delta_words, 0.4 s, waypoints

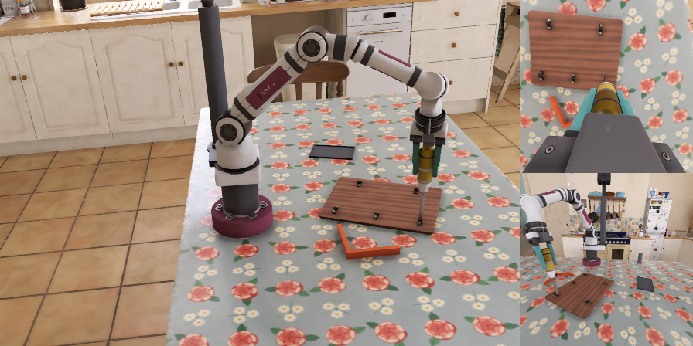R 373 648 1221, 6 98 20, 93 2 -37, 36. Camera 819, -3 46 89, 100 7 0

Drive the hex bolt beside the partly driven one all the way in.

R left 1 down 1 tipaway 0 close 10
